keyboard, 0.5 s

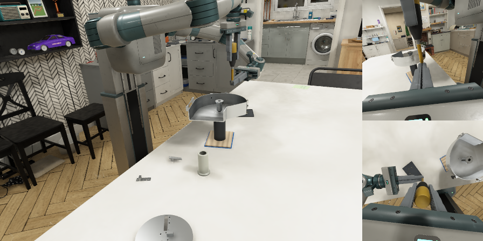R 234 235 1207, 0 100 1, -81 0 -59, 36. L 239 363 1214, -68 15 -72, -73 0 69, 2. Base. Camera 563, -3 42 91, 100 8 0

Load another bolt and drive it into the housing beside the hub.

R> f1 s1 e45 x36 L> x2
